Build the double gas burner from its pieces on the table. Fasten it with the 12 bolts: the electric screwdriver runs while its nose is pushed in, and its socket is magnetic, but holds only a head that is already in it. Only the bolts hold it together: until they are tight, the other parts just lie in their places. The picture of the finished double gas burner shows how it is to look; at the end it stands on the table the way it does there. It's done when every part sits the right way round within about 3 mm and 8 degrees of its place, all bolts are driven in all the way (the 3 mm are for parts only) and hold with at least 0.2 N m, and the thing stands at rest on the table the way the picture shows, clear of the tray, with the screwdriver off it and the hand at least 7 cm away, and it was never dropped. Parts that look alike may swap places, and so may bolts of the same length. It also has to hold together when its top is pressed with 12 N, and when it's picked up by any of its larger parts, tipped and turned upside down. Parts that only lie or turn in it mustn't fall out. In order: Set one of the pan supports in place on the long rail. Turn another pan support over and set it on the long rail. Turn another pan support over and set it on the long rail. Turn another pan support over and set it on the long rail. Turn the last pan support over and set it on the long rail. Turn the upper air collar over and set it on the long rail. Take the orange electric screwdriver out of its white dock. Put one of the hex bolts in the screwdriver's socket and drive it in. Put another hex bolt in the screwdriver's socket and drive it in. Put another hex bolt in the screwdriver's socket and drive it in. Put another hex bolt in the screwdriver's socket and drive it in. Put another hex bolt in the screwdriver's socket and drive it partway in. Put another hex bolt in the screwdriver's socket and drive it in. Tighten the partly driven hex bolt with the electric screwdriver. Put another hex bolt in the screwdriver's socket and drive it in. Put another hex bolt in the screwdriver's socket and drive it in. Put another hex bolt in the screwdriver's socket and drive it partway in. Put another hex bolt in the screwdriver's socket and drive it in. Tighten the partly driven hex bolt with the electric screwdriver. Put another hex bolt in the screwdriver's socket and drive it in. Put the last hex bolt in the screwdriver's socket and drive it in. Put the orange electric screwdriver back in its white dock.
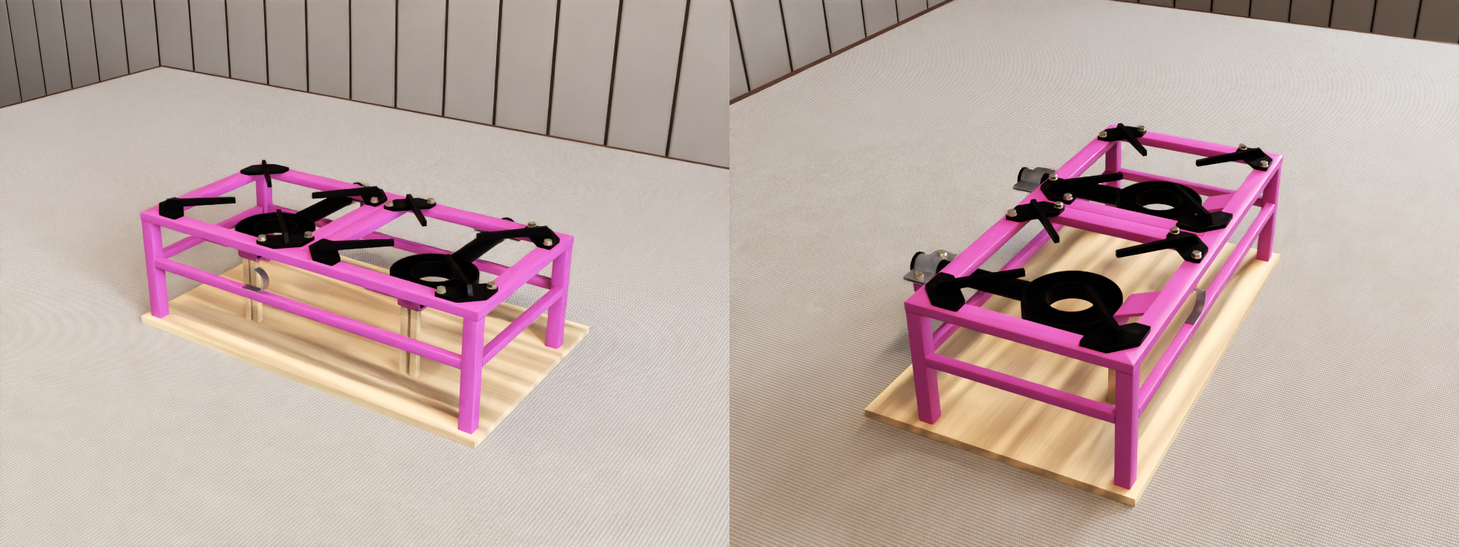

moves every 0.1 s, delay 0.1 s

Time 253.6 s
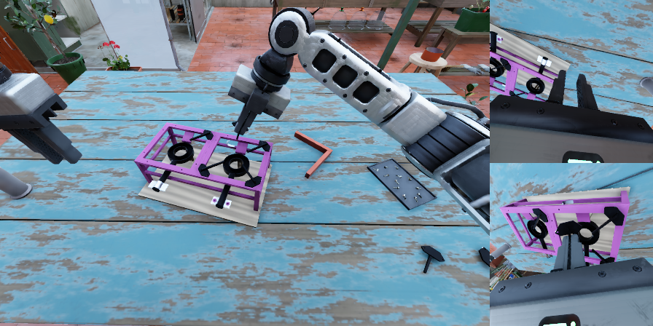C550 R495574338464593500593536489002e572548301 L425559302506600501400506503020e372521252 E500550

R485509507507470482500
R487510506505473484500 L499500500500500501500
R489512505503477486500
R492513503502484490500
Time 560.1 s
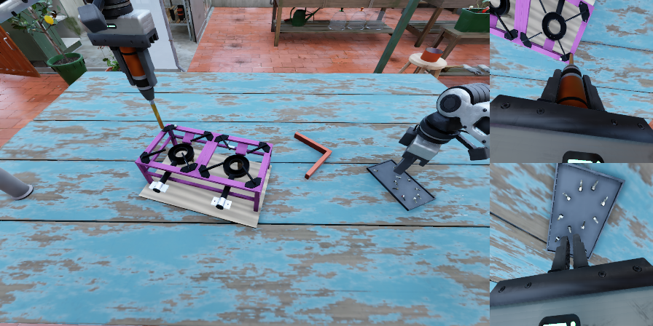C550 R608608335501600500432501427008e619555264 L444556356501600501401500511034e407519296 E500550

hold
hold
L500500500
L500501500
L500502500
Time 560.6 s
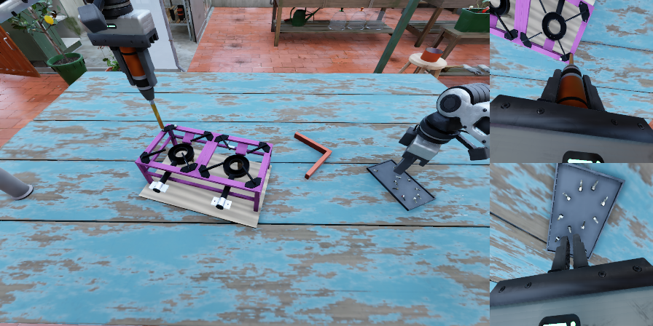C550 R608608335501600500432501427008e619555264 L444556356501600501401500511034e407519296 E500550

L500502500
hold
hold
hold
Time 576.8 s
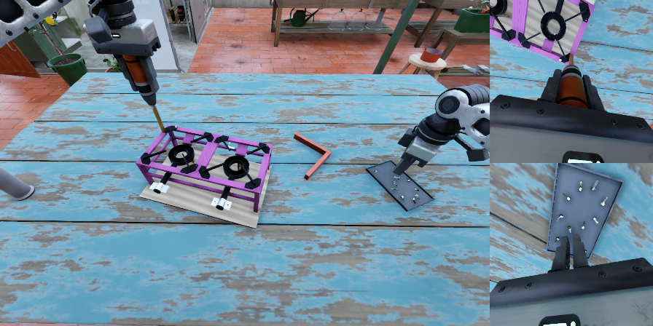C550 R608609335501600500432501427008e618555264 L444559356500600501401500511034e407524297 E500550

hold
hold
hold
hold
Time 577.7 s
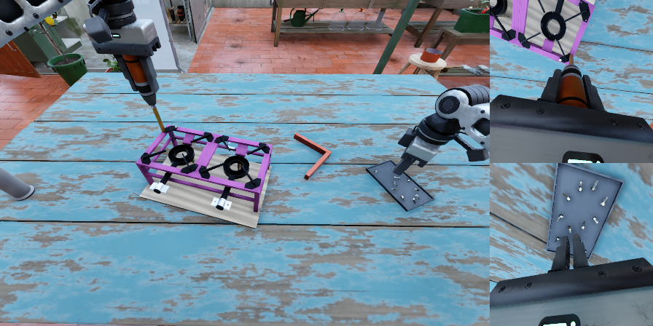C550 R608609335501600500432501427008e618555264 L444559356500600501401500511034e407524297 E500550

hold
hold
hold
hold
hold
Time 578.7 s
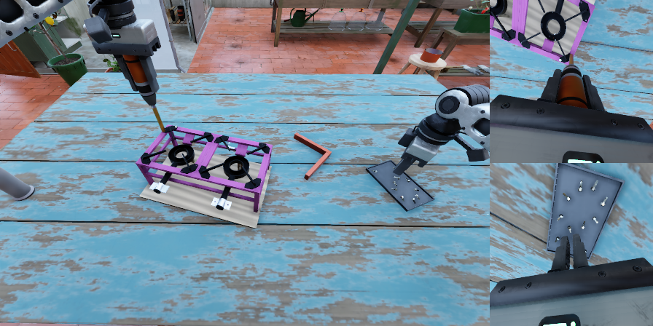C550 R608609335501600500432501427008e618555264 L444559356500600501401500511034e407524297 E500550

hold
hold
hold
hold
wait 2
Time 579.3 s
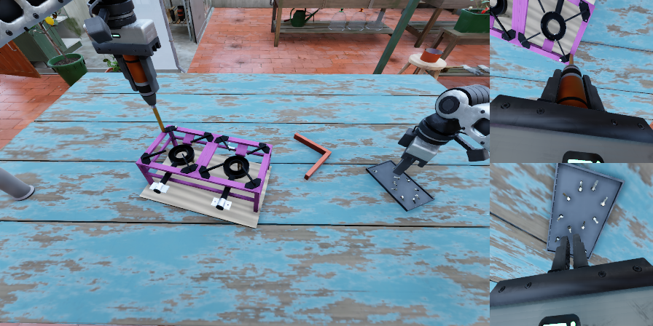C550 R608609335501600500432501427008e618555264 L444559356500600501401500511034e407524297 E500550

hold
hold
hold
hold
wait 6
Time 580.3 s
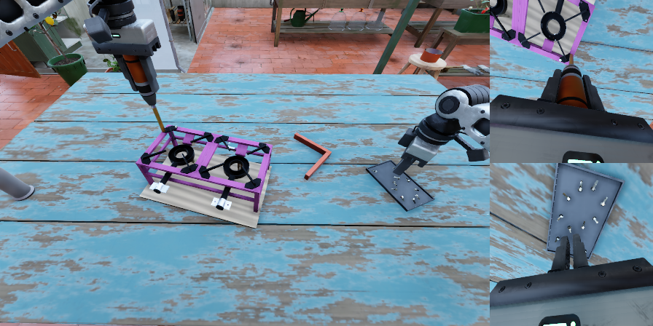C550 R608609335501600500432501427008e618555264 L444559356500600501401500511034e407524297 E500550

hold
hold
R500502500 L499503501
R500505500 L499500501
R500508500 L500497500
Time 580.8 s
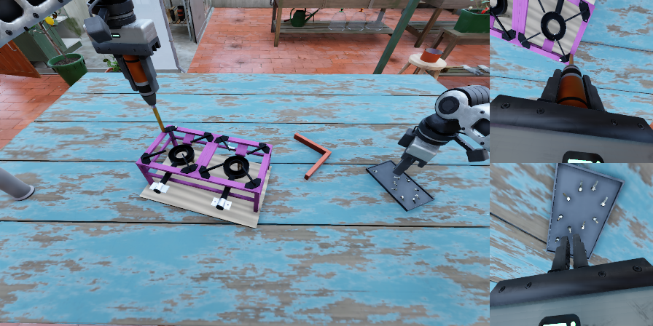C550 R608610335501600500432501427008e618555264 L444559356501600500401501511034e407524297 E500550

R500510500 L500494500
R500510500500501500500 L500489501
R500509500 L500482501
R500507500 L500481501
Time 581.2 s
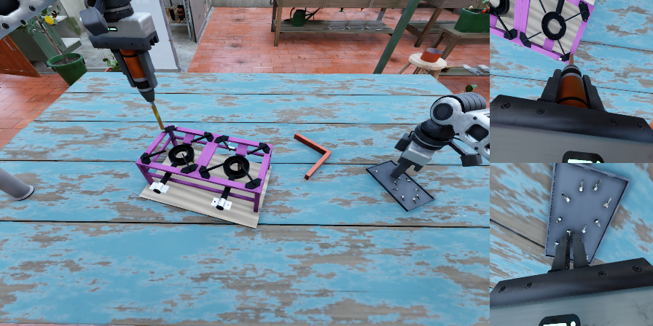C550 R608614335501600500431500427008e618556263 L444556356501600500401501511034e407523297 E500550

R501505500 L500485501
R500503500 L500490501
hold
R500501500500500500493
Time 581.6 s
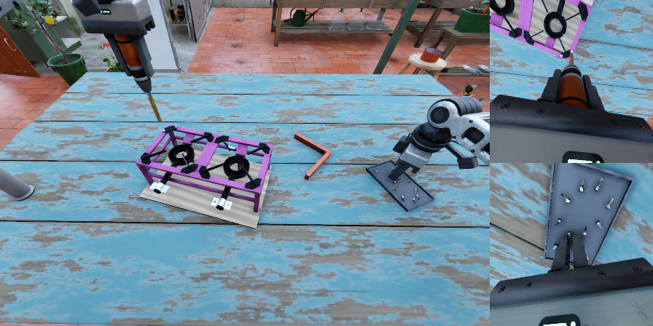C550 R608615335501600500431501427008e618557264 L444551356501600501401501511034e409520297 E500550

hold
hold
hold
hold
hold
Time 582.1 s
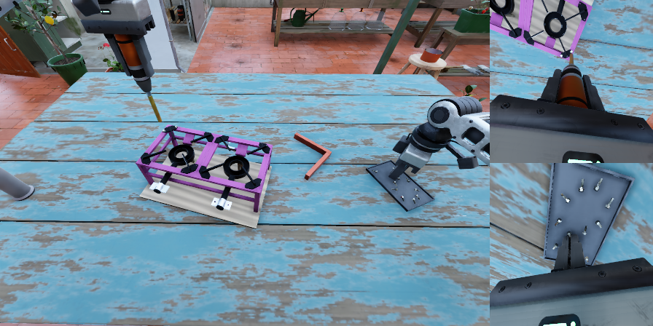C550 R608615335501600500431500427002e618557264 L444551356501600501401501511034e409520297 E500550

hold
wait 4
Re497509499 Le509523507
hold
hold
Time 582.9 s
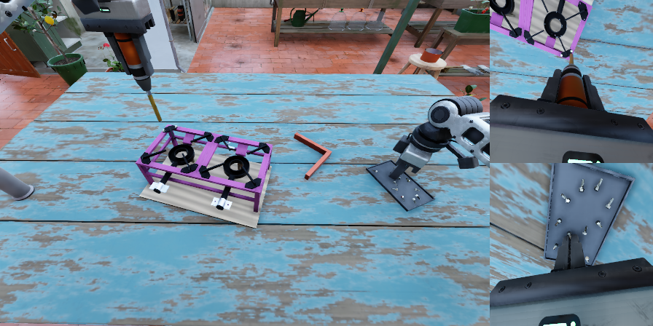C550 R608615335501600500431500428002e617558263 L444550357501600501401501511034e410523299 E500550

hold
hold
hold
hold
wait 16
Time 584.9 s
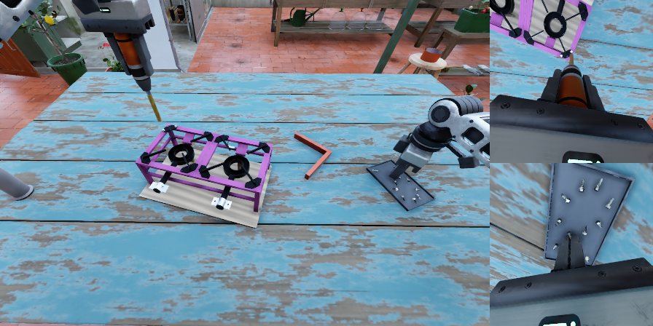C550 R608615335501600500431501428002e617559263 L444550356501600501401501511034e411525299 E500550

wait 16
R500499499 L504498499
R499496499 L509498496500499500500e501497500
R495492499499503502500 L518498492500498500500e501493500
R489488498498508505500 L525498489500497500500e502489500
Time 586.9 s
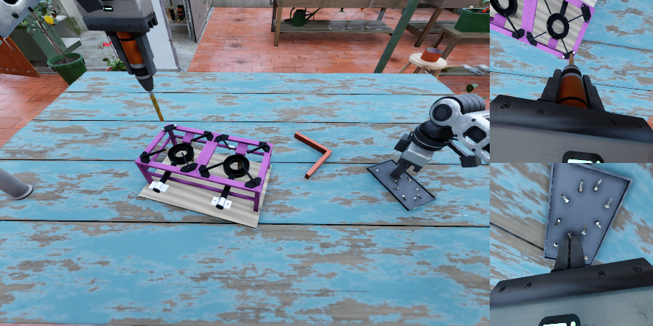C550 R606611333501600500431500428002e616556262 L445547354500600501400500510034e410522297 E500550

R479488496496514509500 L535497485500497500500e505484501
R471490494493520512500 L542498481500496500500e508481502
R464490494490524514500 L545496480500495500500e511477502
R460491493488527515500 L545497480500495500500e515475502
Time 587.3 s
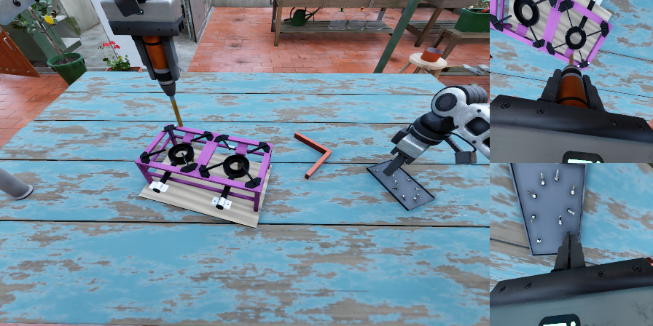C550 R598608333486599494417485447002e616559264 L462549348500600501400500505034e413518299 E500550

R457493492486528516500 L545498481500495500500e519480504
R457492492484528516500 L545498481500495499500
R457492492481528515500 L545497480500495499500
R457492492479527514500 L545497480500495500500e528494506
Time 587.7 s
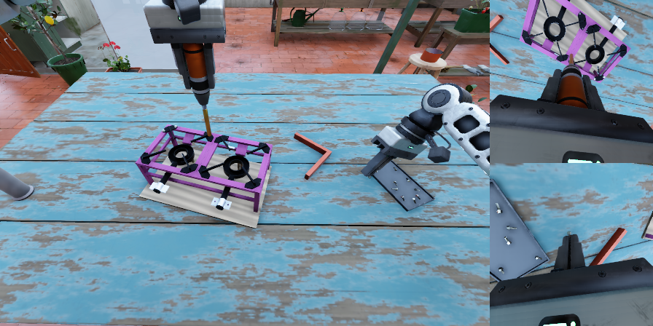C550 R580606330460590485410458490002e612564267 L481549340500600501400500497034e421511301 E500550

R457491491477525513500e490512504 L546497480500496500500
R457490491476524512500e494506503 L546498481500496500500
R458491492474522512500 L546498481500495499500
R459493493473521512500 L546498481500495499500
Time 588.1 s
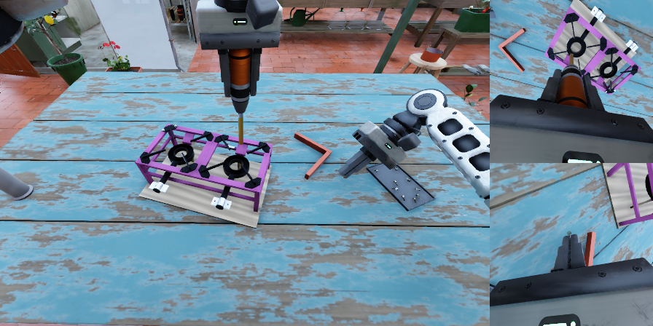C550 R561601326437574476424448538002e608568268 L501548332500600500400500490034e434508304 E500550

R458492493472520511500 L544499481500495500500
R458490493470518510500 L540501482500496500500
R458489493469515510500 L533502485500497500500
R459490493469513509500 L525503489500497499500e520497497
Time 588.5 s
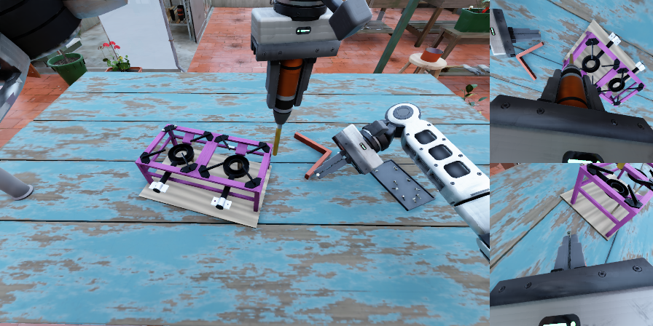C550 R543598323419550469448462577002e602574269 L519548324500600500401500484034e449507304 E500550

R464491494471511508500 L515503493
R469492495474509507500 L507503497
R477494497480506505500 L503502499500500500500
R484496498486503504500
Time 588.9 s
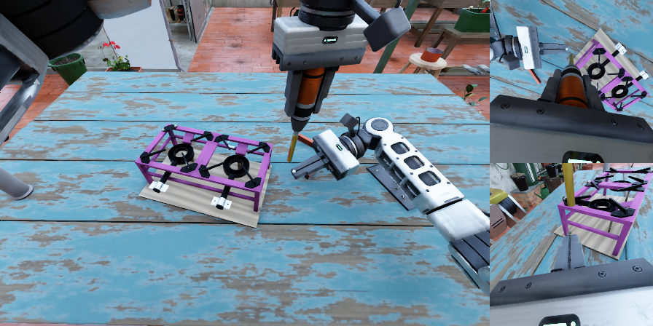C550 R528594321410527466463492593002e596580269 L525550321501600500402501481034e455507304 E500550

R492498499492501502500
R497499499
hold
hold
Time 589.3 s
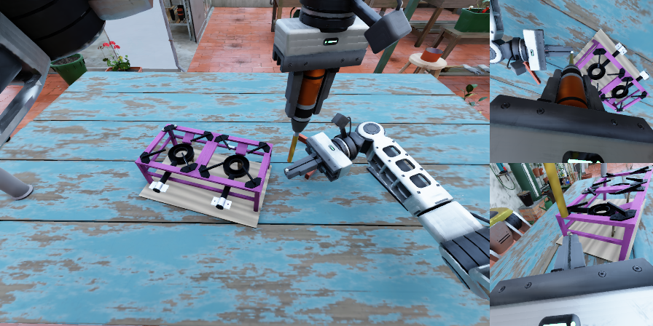C550 R525593320409521465465501594002e593581269 L525550321500600500402500481034e456507304 E500550

hold
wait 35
L500503499
L499511498
L499515498
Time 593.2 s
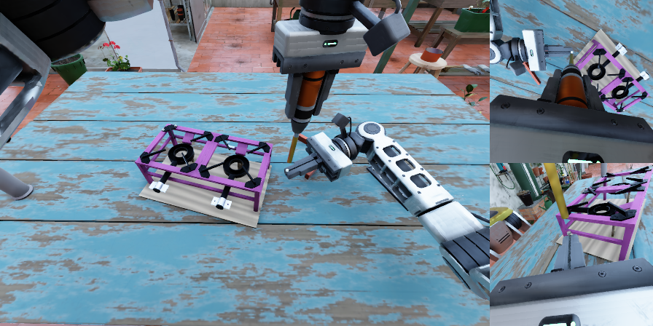C550 R525593320409522465465501594002e593581269 L525551321500600500402500481034e456507304 E500550

L499513499
L500509499
L500506499
L500503500500502500500
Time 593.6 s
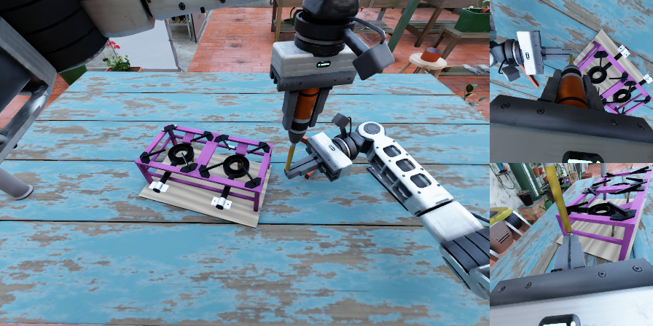C550 R525593320409522465465501594002e593581269 L525557320500600500402500481034e455510305 E500550

R500499500 L500502500500506500500
L500501500500509500500
L500501500500511500500
L500501500500512500500
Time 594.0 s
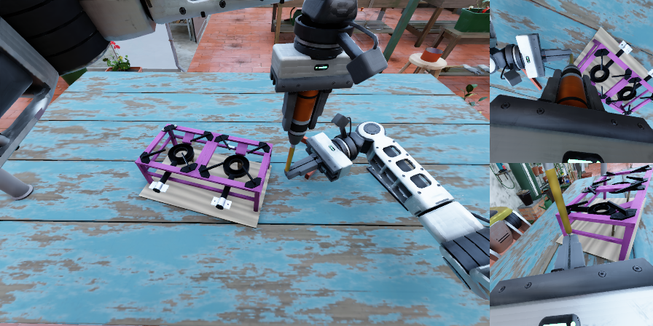C550 R525593320409522465465501594001e593581269 L525557320501600500400501491034e454511305 E500550

L499500500500512501500
L500499499500512501500
L500500499500512501500
L500500500500512500500
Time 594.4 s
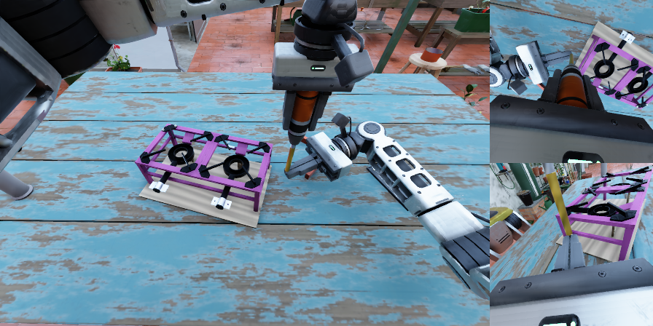C550 R525593320409522465465501594001e593581269 L525558320501600500400501509034e454512305 E500550

L499500500500512500500
L499499500500509500500
hold
hold
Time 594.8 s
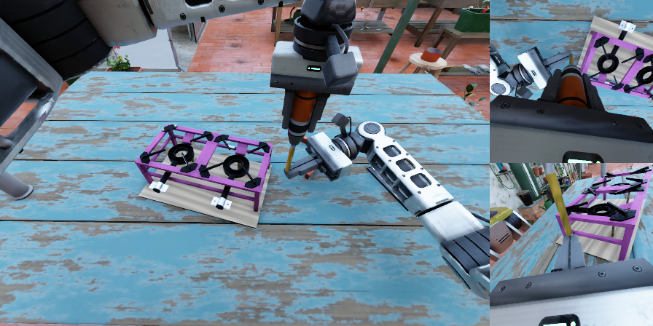C550 R525593320409522465465501594002e593581269 L525558320501600500403501523034e454513305 E500550

hold
hold
Le507530504
hold
hold
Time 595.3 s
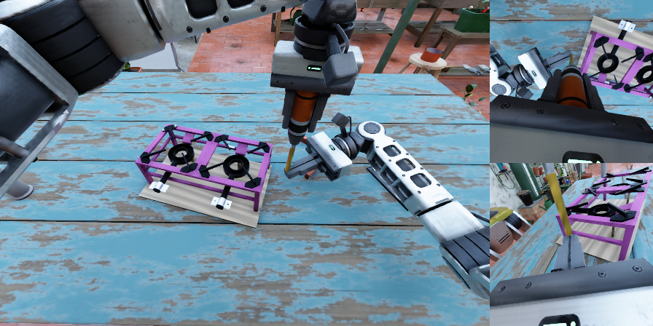C550 R525593320409522465465501593002e593581270 L525558320501600500403501523034e455517306 E500550

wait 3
R500500500
hold
L500499500500500501500
hold
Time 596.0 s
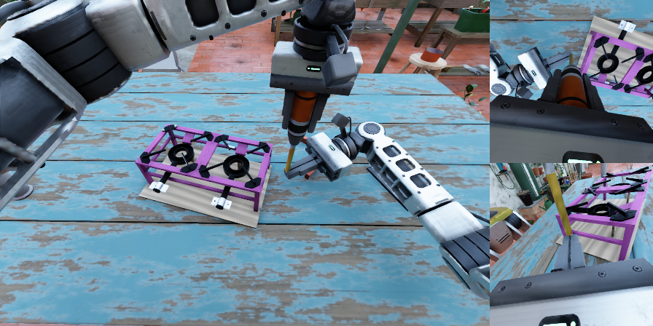C550 R525593320409522465465501594002e593581269 L525558320501600500403501523034e456521306 E500550

hold
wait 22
L500499500500500501500
hold
hold
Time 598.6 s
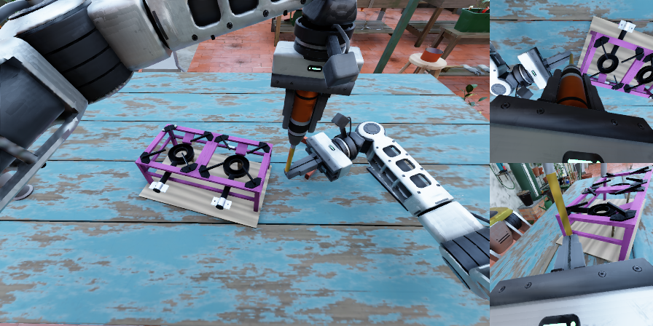C550 R525593320409522465465501594002e593581269 L525558320500600500403500523034e456520306 E500550

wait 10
R500500500500500500514
R500500500500500500511
hold
hold
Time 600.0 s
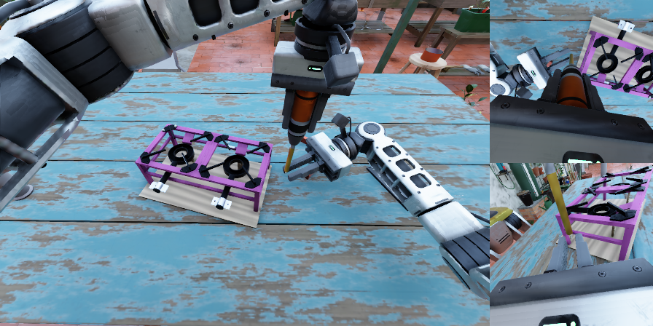C550 R525593320409522465465501594013e593581269 L525558321500600500403500523034e456520306 E500550

R501500500
R504500501 L499495500
R509500502500500499496 L497491500e495489499
R517500503500500495500 L490484501e489481499
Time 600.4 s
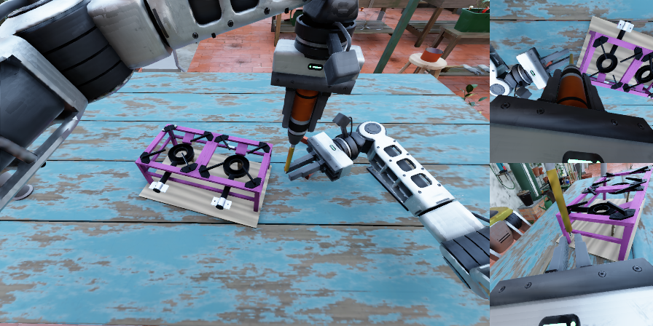C550 R526593321409522465465501594007e593581269 L525557320500600500403500523034e456520306 E500550

R525502503500500490500 L483480502e482477498
R535504502499499483500 L473480504e473476497
R543506501499499477500 L464484506e465482497
R549508501499500471500 L456489508
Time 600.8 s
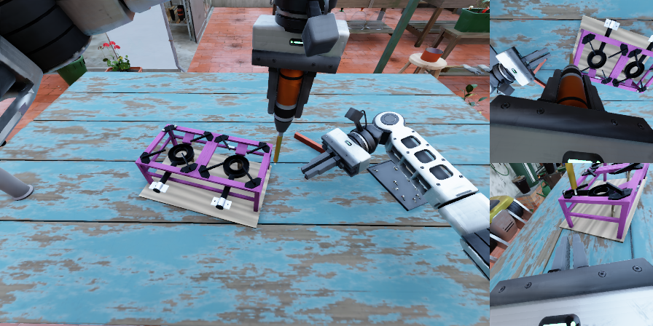C550 R539594322415538465465508593007e599576270 L516550322500600501403500523034e449511305 E500550

R553511500500501468500 L452495508e455494495
R556511499501502467500 L449500507e452493491
R557511499501503467500 L448501506
R558510500502504467500 L449501506
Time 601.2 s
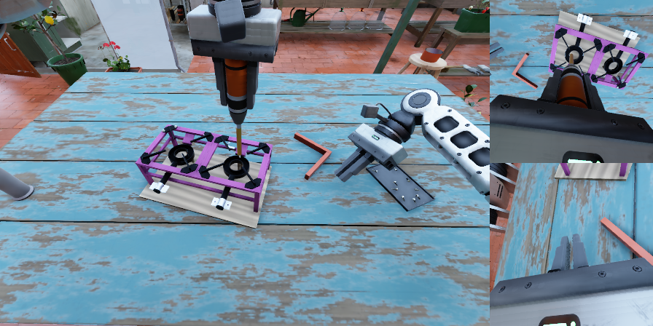C550 R562599322440573467475522594007e609565270 L495549325500600501403500523034e430508303 E500550

R559509500504505467500 L449501508
R559509501505506467500 L449501508e461505483
R558508501506506467500e514483491 L449500508500500500500
R558506502507506468500 L448500508
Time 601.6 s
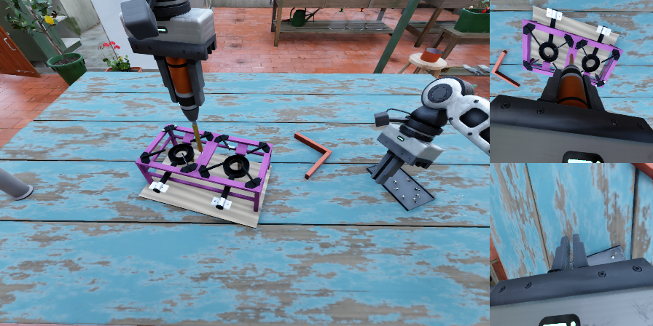C550 R587603322480595475495525597007e616557267 L473549328500600501403500523034e412510297 E500550

R558505502509506469500 L448501508
R554506502510506471500 L449501508
R548506502510505475500 L452500508
R537507502508504481500 L458501506
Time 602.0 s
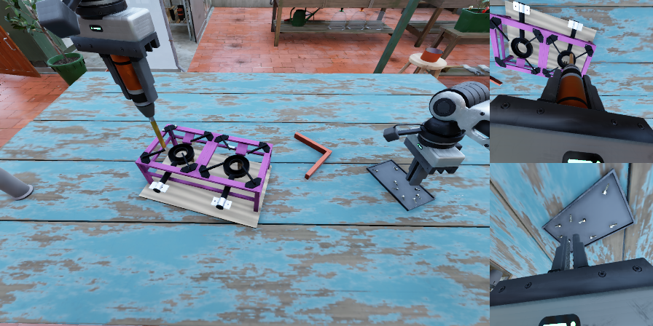C550 R611605323521597488512510599007e621551261 L451550332501600500403500524034e398514289 E500550

R526507501506503486500 L467504504
R514506499503502492500 L478506503
R505504498 L488506502
R501502499 L495505501
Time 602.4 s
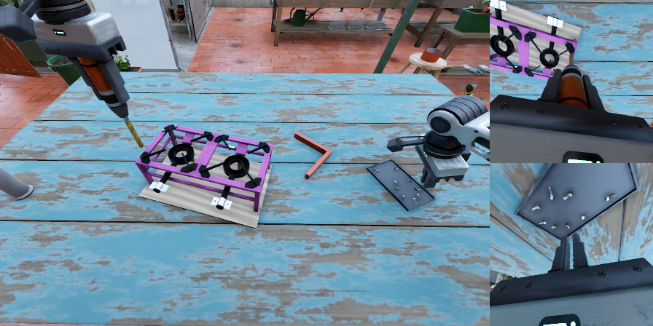C550 R621607323537593493517500599007e623550258 L438552334500600501403500523034e391516283 E500550

R500501500 L499503501
hold
hold
R500500500
hold
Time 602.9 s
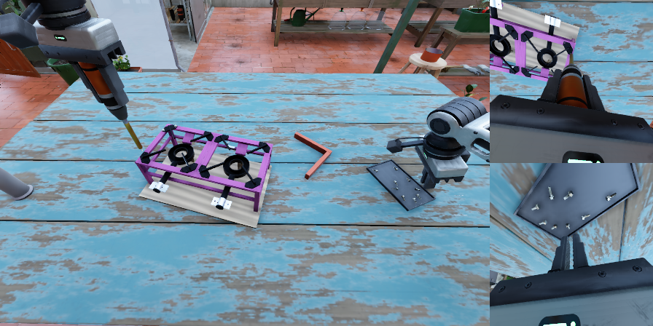C550 R621608323537593493517501599007e623551258 L437553334500600501403500523034e390517282 E500550

hold
hold
hold
hold
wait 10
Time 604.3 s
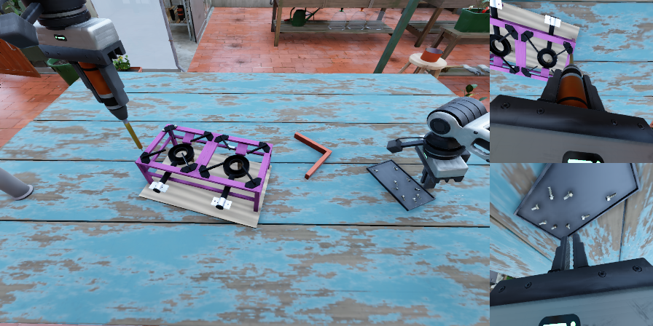C550 R621608323537593493517501599007e623551258 L437553334500600501403500523034e390517282 E500550

hold
hold
hold
hold
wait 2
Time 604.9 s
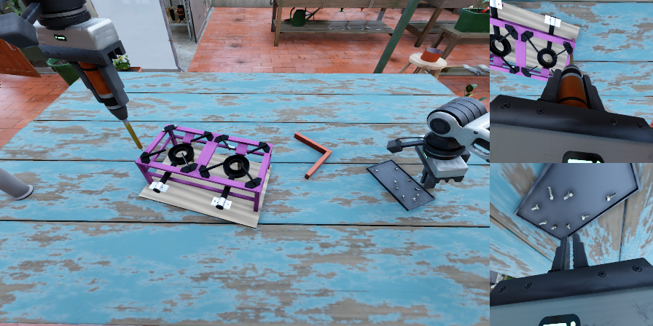C550 R621608323537593493517501599007e623551258 L437553334500600501403500523034e390517282 E500550

hold
hold
hold
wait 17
L500500500
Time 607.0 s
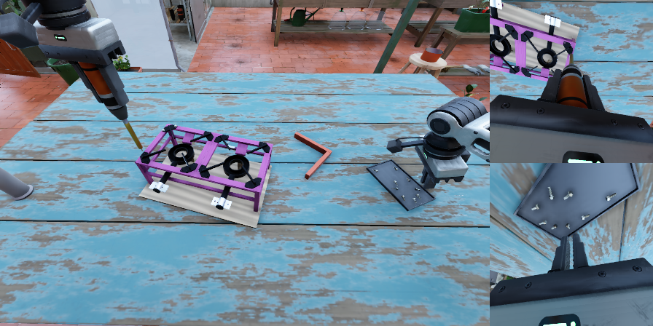C550 R621608323537593493517501599007e623551258 L437553334500600501403500523034e390517282 E500550

L501503500
L502505500
L501505500
L500504500
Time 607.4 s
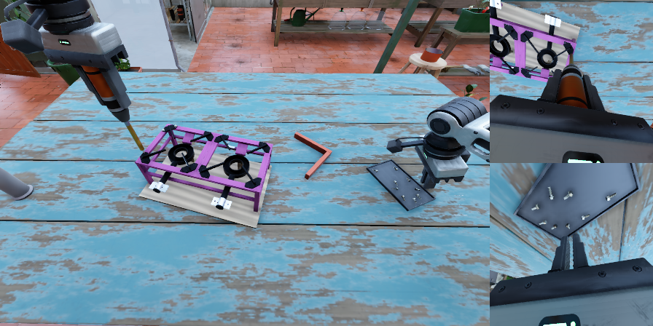C550 R621608323537593493517501599007e623551258 L438555334500600501403500523034e390518282 E500550

hold
hold
hold
hold
Le501505502
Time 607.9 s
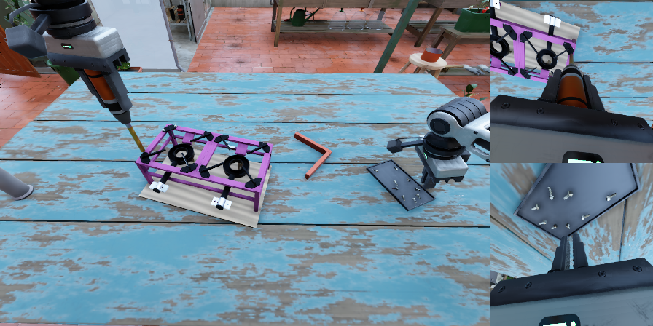C550 R621608323537593493517501599007e623551258 L438556334500600501403500523034e390518282 E500550

hold
hold
hold
hold
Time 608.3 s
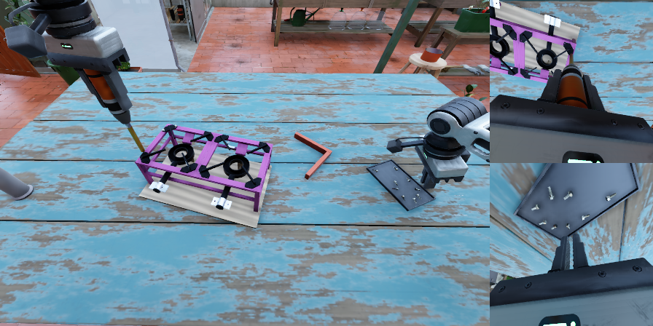C550 R621608323537593493517501599007e623551258 L438556334500600501403500523034e390520283 E500550

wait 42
L501500500
L501501500
L501501500
L500502499
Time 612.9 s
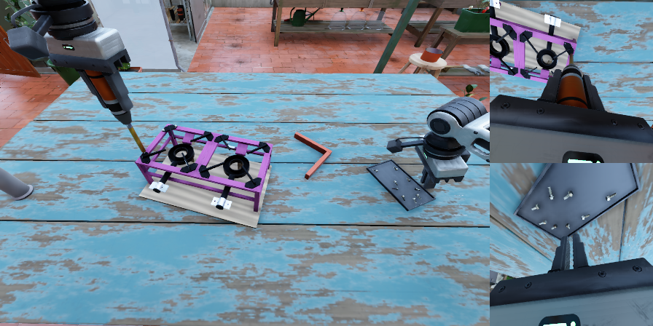C550 R621608323537593493517501599007e623551258 L438557334500600501403500523034e390520283 E500550

hold
L500501500
hold
hold
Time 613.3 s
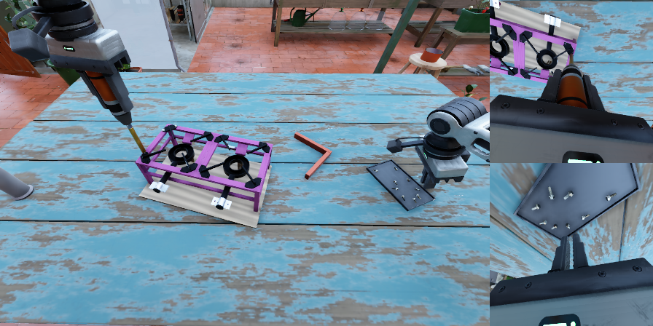C550 R621608323537593493517501599007e622551258 L438557334500600501403500523034e390520283 E500550

hold
Le501509502
Re501498500
hold
hold
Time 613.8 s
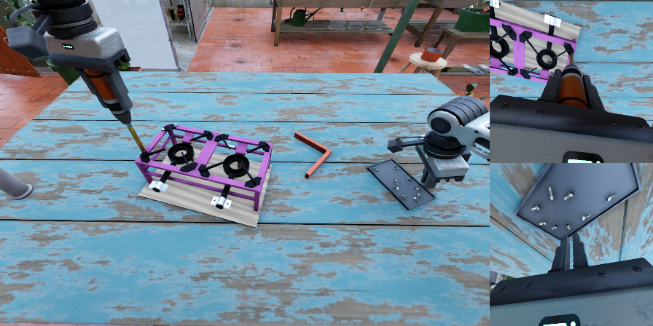C550 R619605322537593493517501599007e621548257 L437554333500600501403500523034e389519282 E500550

hold
hold
hold
hold
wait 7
